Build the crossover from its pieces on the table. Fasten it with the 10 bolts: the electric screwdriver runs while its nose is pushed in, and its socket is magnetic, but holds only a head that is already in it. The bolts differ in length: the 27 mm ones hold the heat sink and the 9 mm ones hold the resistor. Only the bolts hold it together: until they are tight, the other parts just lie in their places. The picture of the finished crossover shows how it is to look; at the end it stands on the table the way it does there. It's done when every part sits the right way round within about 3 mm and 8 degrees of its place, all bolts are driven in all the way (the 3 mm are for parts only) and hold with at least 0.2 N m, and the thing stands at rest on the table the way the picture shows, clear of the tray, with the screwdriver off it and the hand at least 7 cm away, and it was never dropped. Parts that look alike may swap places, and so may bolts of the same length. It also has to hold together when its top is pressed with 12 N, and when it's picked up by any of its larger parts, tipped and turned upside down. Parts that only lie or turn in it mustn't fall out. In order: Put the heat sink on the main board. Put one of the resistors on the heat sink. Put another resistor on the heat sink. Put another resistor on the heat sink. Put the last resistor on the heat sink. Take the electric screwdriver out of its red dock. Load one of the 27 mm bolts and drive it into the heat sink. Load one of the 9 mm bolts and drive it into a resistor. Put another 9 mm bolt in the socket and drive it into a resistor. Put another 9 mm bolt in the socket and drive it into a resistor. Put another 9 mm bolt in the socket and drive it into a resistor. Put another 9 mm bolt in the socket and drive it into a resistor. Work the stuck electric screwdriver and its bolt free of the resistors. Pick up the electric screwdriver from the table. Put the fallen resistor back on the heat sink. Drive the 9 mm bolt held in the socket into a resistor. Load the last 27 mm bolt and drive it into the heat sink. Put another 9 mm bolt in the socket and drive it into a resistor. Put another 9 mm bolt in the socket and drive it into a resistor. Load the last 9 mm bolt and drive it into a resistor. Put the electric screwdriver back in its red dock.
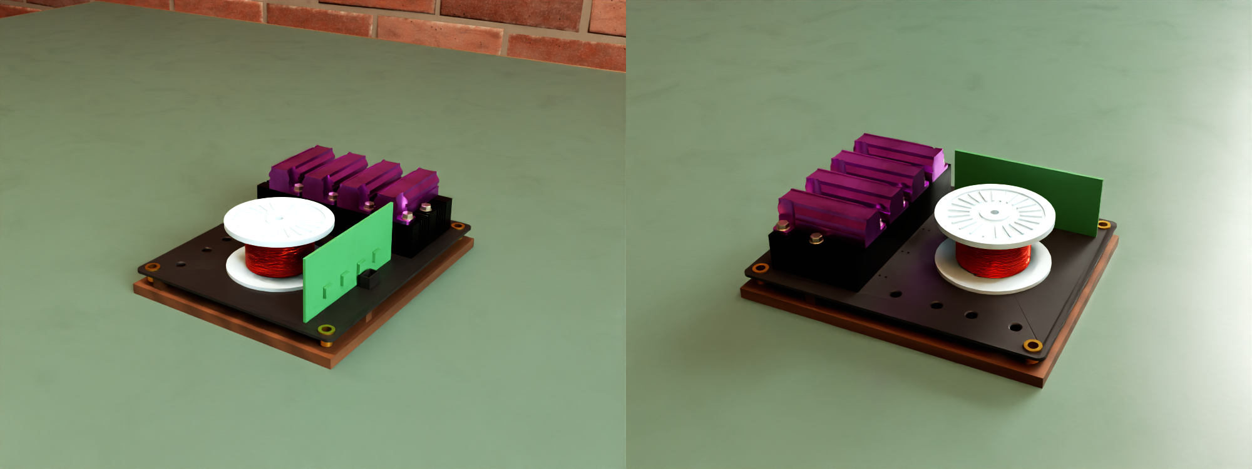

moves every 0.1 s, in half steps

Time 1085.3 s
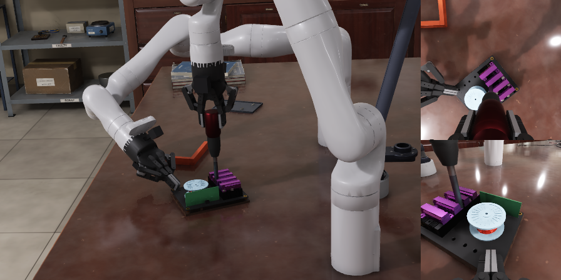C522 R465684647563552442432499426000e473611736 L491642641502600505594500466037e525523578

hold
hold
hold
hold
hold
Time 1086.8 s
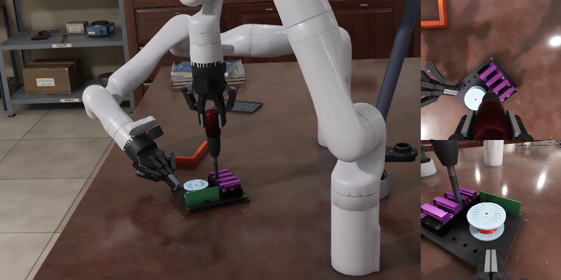C522 R465684647563552442432499426000e473611736 L491642641502600505594500466037e525523578

hold
hold
hold
hold
hold
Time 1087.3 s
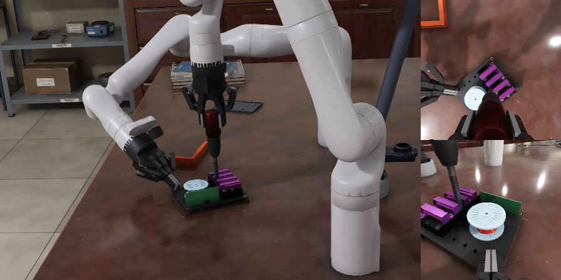C522 R465684647563552442432499426000e473611736 L491642641502600505594500466037e525523578

hold
hold
hold
hold
hold
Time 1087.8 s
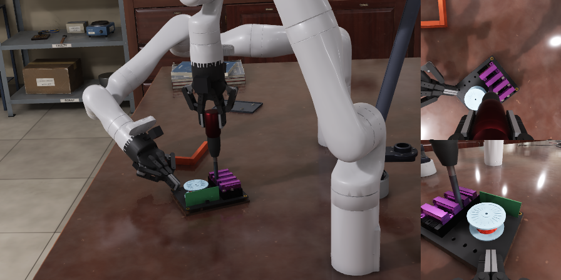C522 R465684647563552442432499426000e473611736 L491642641502600505594500466037e525523578

hold
hold
hold
hold
hold
